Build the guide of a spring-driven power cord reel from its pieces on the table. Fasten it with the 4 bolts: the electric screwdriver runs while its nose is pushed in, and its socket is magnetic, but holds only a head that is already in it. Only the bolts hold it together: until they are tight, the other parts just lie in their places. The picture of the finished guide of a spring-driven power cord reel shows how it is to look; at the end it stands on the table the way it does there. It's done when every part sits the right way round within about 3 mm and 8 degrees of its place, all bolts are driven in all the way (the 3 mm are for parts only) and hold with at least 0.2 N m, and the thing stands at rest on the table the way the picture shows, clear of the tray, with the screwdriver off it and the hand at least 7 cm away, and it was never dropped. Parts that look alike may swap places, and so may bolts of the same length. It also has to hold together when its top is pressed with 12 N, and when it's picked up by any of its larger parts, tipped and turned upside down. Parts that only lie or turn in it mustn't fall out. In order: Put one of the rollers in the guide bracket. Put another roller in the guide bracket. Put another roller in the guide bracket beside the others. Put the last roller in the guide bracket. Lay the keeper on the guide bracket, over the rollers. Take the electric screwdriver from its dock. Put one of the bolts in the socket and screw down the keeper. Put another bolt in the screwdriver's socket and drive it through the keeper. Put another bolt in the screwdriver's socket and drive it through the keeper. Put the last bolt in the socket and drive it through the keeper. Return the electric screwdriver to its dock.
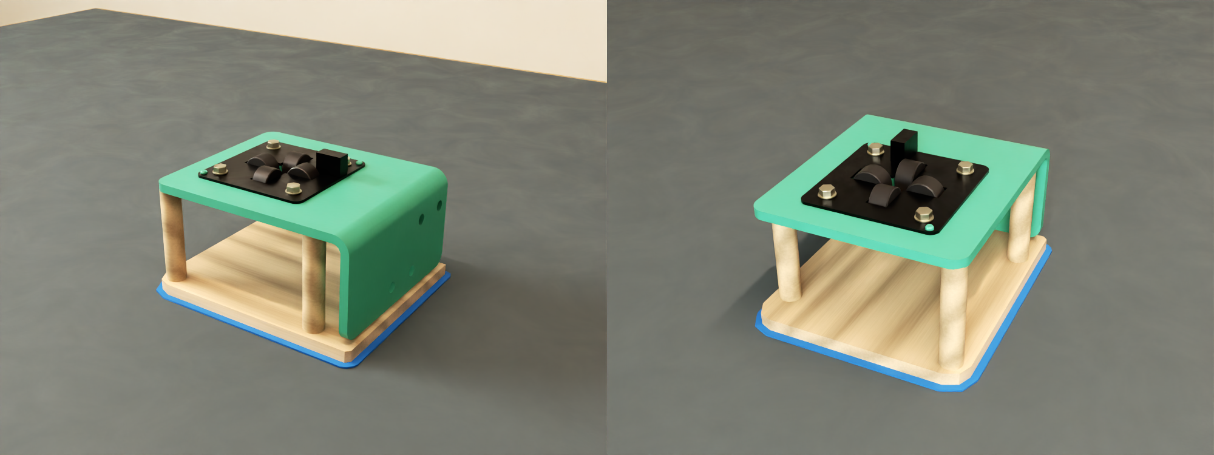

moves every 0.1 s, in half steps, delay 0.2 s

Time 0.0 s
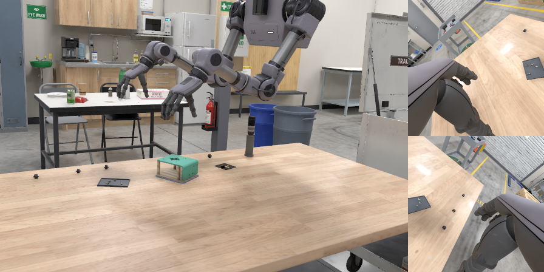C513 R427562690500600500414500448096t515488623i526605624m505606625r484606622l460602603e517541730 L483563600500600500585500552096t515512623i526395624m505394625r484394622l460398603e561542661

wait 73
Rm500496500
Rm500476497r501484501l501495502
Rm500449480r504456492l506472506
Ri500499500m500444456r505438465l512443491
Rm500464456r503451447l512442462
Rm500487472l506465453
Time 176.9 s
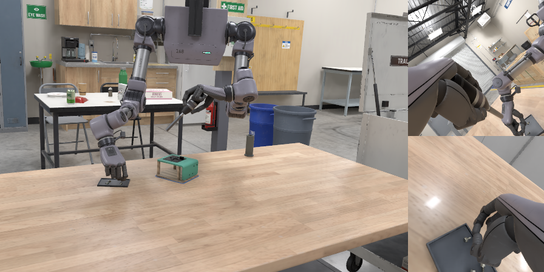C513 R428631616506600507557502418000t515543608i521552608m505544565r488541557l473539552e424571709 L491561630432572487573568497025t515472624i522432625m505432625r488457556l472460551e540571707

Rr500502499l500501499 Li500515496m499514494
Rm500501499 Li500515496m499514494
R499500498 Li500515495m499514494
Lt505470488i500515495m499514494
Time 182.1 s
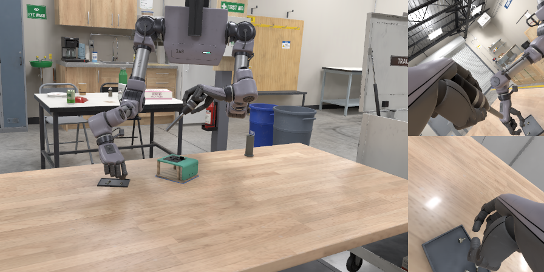C513 R427631615506600507560502420002t516535608i522559610m505543574r489540566l473538560e423570706 L491561630432572487573568497025t515472624i522432625m505432625r488457556l472460551e540571707

R505500502500450500500 Li500515496m499514494
R506500499500450500500 Li500515496m499514494
R506500499500460500500 Li500515496m499514494
R504500500500472500500 Li500515495m499514494
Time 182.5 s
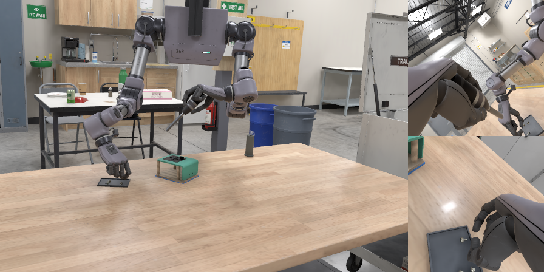C513 R428631615503600509583502444002t516535608i522559610m505543574r489540566l473538560e422565698 L491561630432572487573568497025t515472624i522432625m505432625r488457556l472460551e540571707

R503500501500486500500 Li500515495m499514494
Li500515495m499514494
Li500515496m499514494
Li500515496m499514494
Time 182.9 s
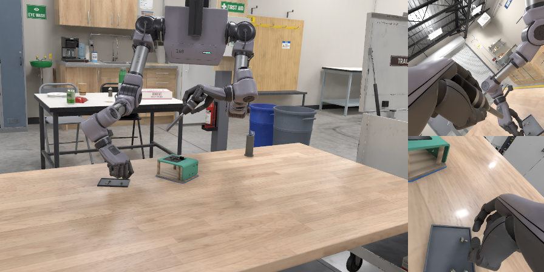C513 R429631615502600509591502459002t516535608i522559610m505543574r489540566l473538560e422563694 L491561630432572487573568497025t515472624i522432625m505432625r488457556l472460551e540571707

Li500515496m499514494
Li500515495m499514494
Li500515495m499514494
Li500515495m499514494
Li500515496m499514494
Li500515496m499514494
Li500515496m499514494
Li500515495m499514494
Li500515495m499514494
Li500515495m499514494
R499502503 Li500515496m499514494
R500508504500502500500 Li500515496m499514494
R498516505502504499500 Li500515496m499514494
R501524506502504499500 Li500515495m499514494
R500526504500504500500 Li500515495m499514494
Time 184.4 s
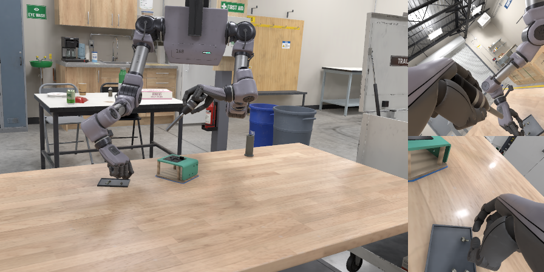C513 R429632616502600509591502458002t516535608i522559610m505543574r489540566l473538560e422563694 L491561630432572487573568497025t515472624i522432625m505432625r488457556l472460551e540571707

R502522504 Li500515495m499514494
R501518502 Lt504470489i500515496m499514494
R500512500 Li500515496m499514494
R500506500 Li500515496m499514494
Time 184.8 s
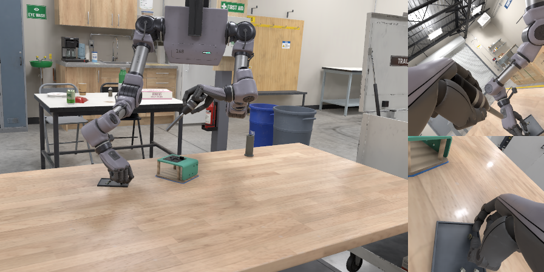C513 R429637617502600510590502456002t516535608i522559610m505543574r489540566l473538560e422563694 L491561630432572487573568497025t515472624i522432625m505432625r488457556l472460551e540571707

R500504500 Li500515495m499514494
Rt500501500i500497500 Li500515495m499514494
R498504501t500504500i500495500 Li500515495m499514494
R498506501 Li500515495m499514494
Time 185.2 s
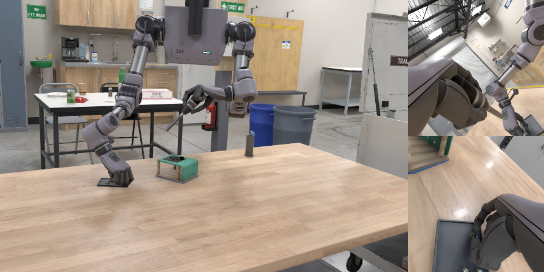C513 R429638617503600509590502456001t516535608i522558609m505543574r489540566l473538560e422563694 L491561630432572487573568497025t515472624i522432625m505432625r488457556l472460551e540571707

Rt500504500i500495500 Li500515496m499514494
Rt500504500i500495500 Li500515496m499514494
R495506503 Li500515496m499514494
Rt500504500i500496500 Li500515495m499514494
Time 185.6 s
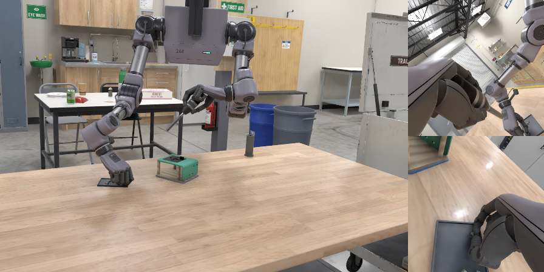C513 R430638617503600509590501456000t516539609i522554610m505543574r489540566l473538560e422563693 L491561629432572487573568497025t515472624i522432625m505432625r488457556l472460551e540571707

R497508504t500501499i500498499l500500499 Li500515495m499514494
Rt501503498i500496497m500500498r500501498l500500498 Li500515495m499514494
Rm500500497r500500497l500500497 Li500515495m499514494
Rt501503498m500500497 Li500515496m499514494
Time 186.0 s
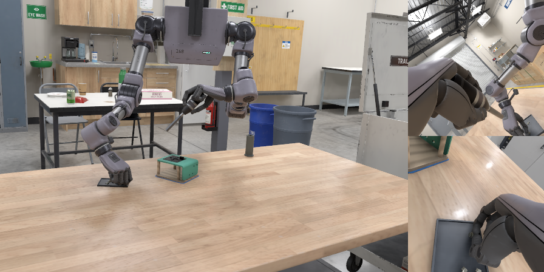C513 R429638617503600509590502456000t515540609i521552610m505543574r489540566l473538559e422563693 L491561630432572487573568497025t515472624i522432625m505432625r488457556l472460551e540571707

R500504504i500497498m500500497r500500497l500500498 Li500515496m499514494
R500498504m500500497l500500498 Li500515496m499514494
R500488504m500500497r500501498 Li500515495m499514494
R500476500r500501498l500501498 Li500515495m499514494
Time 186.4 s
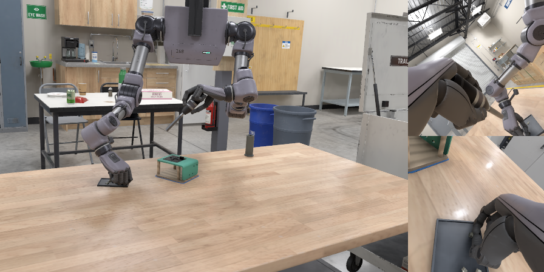C513 R429638617503600509590502456000t515540608i521552609m505543570r489540562l473538556e422563694 L491561629432572487573568497025t515472624i522432625m505432625r488457556l472460551e540571707

R498466496m500501498 Li500515495m499514494
R496464497 Li500515495m499514494
R498470501 Li500515495m499514494
R501482502 Li500515496m499514494
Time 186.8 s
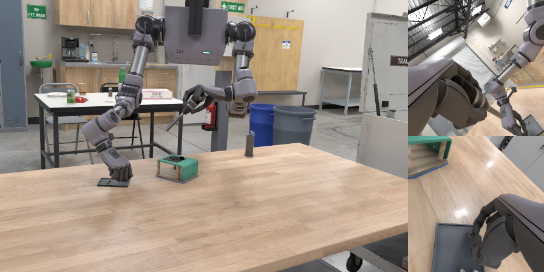C513 R429633617502600509590502456000t515540608i521552609m505544567r488541560l473539554e422565696 L491561630432572487573568497025t515472624i522432625m505432625r488457556l472460551e540571707

R502492499i500496498 Li500515496m499514494
Li500515496m499514494
Li500515495m499514494
R500500500t501504499 Li500515495m499514494
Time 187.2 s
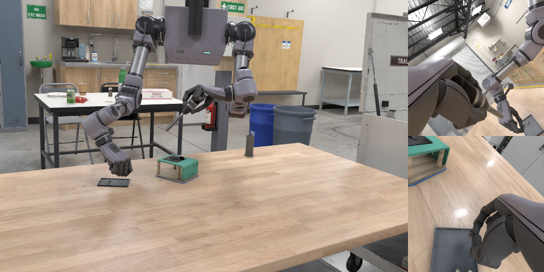C513 R429629617502600509590502456000t515540608i521552610m505544567r488541560l473539554e422565697 L491561630432572487573568497025t515472624i522432625m505432625r488457556l472460551e540571707

Li500515495m499514494
Li500515495m499514494
Ri500496497 Li500515495m499514494
Li500515496m499514494
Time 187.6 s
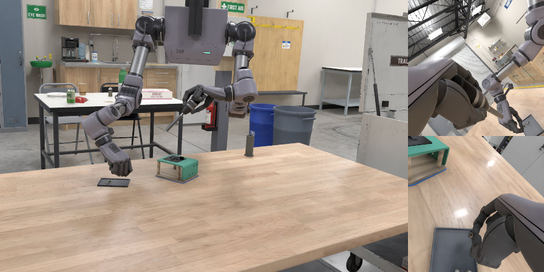C513 R429629617502600510590502456000t515540608i521552610m505544567r488541560l473539554e422565697 L491561630432572487573568497025t515472624i522432625m505432625r488457556l472460551e540571707

Li500515496m499514494
Li500515496m499514494
Li500515495m499514494
Li500515495m499514494
Li500515495m499514494
Li500515495m499514494
Li500515495m499514494
Li500515496m499514494
Li500515496m499514494
Li500515496m499514494
Li500515495m499514494
Li500515495m499514494
Rt502503499 Li500515495m499514494
Li500515495m499514494
R502496499501504502500 Li500515495m499514494
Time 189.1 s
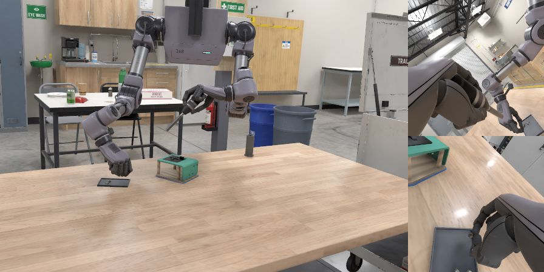C513 R429629617502600510590502456000t515540608i521552610m505544567r488541560l473539554e422565697 L491561630432572487573568497025t515472624i522432625m505432625r488457556l472460551e540571707

R504492498503510505500 Li500515495m499514494
R508486498510518511500 L497506499499500503500i500515496m499514494
R511480499516528517500 L491518496498500505500i500515496m499514494
R514474497522536520500 L480536492496500514500i500515496m499514494
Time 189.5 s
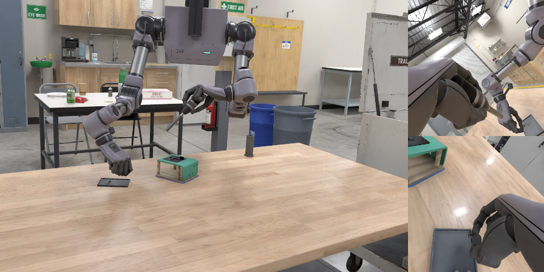C513 R429628617500599511587505452000t515540608i521552610m505544567r488541560l473539554e424566698 L491561630432572487573568497025t515472624i522432625m505432625r488457556l472460551e540571707

R515472494526542520500 L469554489492500520500i500515495m499514494
R518468491529546521500 L461570487493500524500i500515495m499514494
R518468491531546520500 L459578486492500527500i500515495m499514494
R516468492533546516500 L459580486491500530500i500515495m499514494
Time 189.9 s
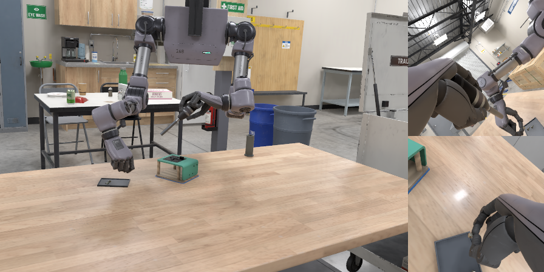C513 R432623617492595529569526432000t515540608i521552610m505544567r488541560l473539554e432565695 L485570628424563485565576494025t515472624i522432625m505432625r488457556l472460551e538572709

R512470493536546513500 L461574487492500527500i500515495m499514494
R512470493537548510500 L468560490493500522500i500515495m499514494
R512470493537548505500 L478542493496500514500i500515495m499514494
R512472496535544502500 L491524496497500506500i500515496m499514494
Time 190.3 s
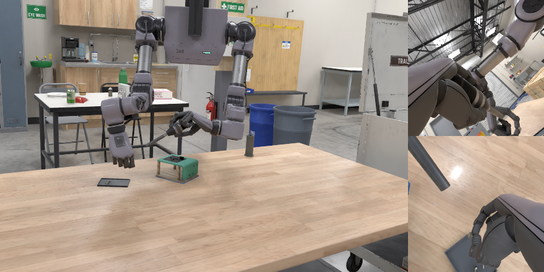C513 R435616617497584554539551423000t515540608i521552610m505544567r488541560l473539554e437558686 L476586625413545482548587489025t515472624i522432625m505432625r488457556l472460551e536570705

R510476497531538499500 Li500515496m499514494
R506482499524530499500 L500500500500500500500i500515495m499514494
R504488498515520499500 L500498500i500515495m499514494
R502492499508512498500 Li500515495m499514494
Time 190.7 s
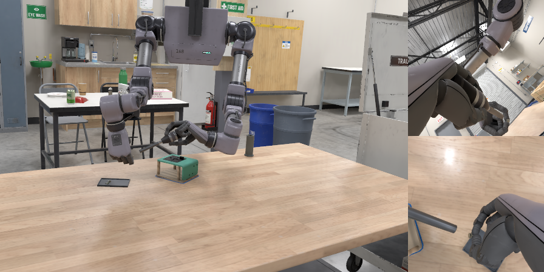C513 R439609616516568571515570430000t515540608i521552610m505544567r488541560l473539554e436550678 L474591624411540481543589487025t515472624i522432625m505432625r488457556l472460551e536569703

R499496498 Li500515495m499514494
Li500515495m499514494
Rt501503499 Li500515495m499514494
Li500515495m499514494
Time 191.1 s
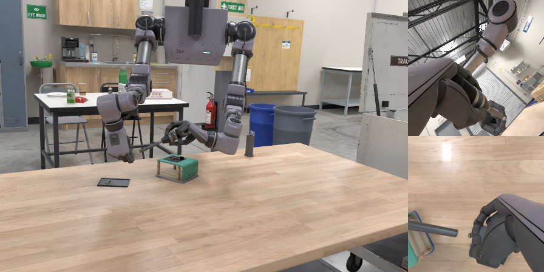C513 R439608616522564573510573433000t515540608i521552610m505544567r488541560l473539554e435549676 L474591624411541481543589488025t515472624i522432625m505432625r488457556l472460551e536569703

Lt505470489i500515496m499514494
Li500515496m499514494
Li500515495m499514494
Li500515495m499514494
